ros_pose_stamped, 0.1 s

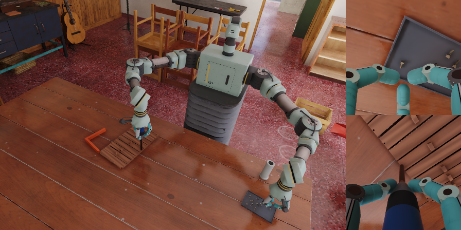R 569 -237 130, -2 -2 -100, -96 -27 2, 22, tips 0 -18 145, 14 8 146, -19 9 146. L 550 470 32, 0 0 -100, 73 -68 0, 13, tips 0 15 132, 12 -7 132, -13 -7 132. Base. Camera 1289 244 997, -71 -30 -64, -45 89 8
right_pose: {position: {x: 0.5690, y: -0.2375, z: 0.1302}, orientation: {x: 0.796, y: -0.606, z: -0.001, w: 0.012}}
right_gripper: {position: 0.0216}
right_thumb: {thumb_x: 0.0000, thumb_y: -0.0185, thumb_z: 0.1455}
right_index: {index_x: 0.0145, index_y: 0.0082, index_z: 0.1458}
right_middle: {middle_x: -0.0194, middle_y: 0.0087, middle_z: 0.1458}
left_pose: {position: {x: 0.5503, y: 0.4700, z: 0.0320}, orientation: {x: 0.918, y: 0.397, z: 0.000, w: 0.001}}
left_gripper: {position: 0.0132}
left_thumb: {thumb_x: 0.0000, thumb_y: 0.0148, thumb_z: 0.1320}
left_index: {index_x: 0.0124, index_y: -0.0073, index_z: 0.1323}
left_middle: {middle_x: -0.0126, middle_y: -0.0073, middle_z: 0.1325}
base: {forward: 0.0000, left: 0.0000, turn_left: 0.000}

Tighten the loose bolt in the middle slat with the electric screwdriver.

right_pose: {position: {x: 0.5686, y: -0.2372, z: 0.1246}, orientation: {x: 0.796, y: -0.605, z: -0.001, w: 0.012}}
right_gripper: {position: 0.0067}
right_thumb: {thumb_x: -0.0020, thumb_y: 0.0018, thumb_z: 0.1344}
right_index: {index_x: -0.0061, index_y: -0.0022, index_z: 0.1329}
right_middle: {middle_x: 0.0110, middle_y: -0.0087, middle_z: 0.1240}
left_pose: {position: {x: 0.5502, y: 0.4698, z: 0.0322}, orientation: {x: 0.918, y: 0.397, z: 0.000, w: 0.000}}
left_gripper: {position: 0.0133}
left_thumb: {thumb_x: 0.0000, thumb_y: 0.0149, thumb_z: 0.1321}
left_index: {index_x: 0.0121, index_y: -0.0075, index_z: 0.1323}
left_middle: {middle_x: -0.0121, middle_y: -0.0068, middle_z: 0.1320}
base: {forward: 0.0000, left: -0.0001, turn_left: 0.000}
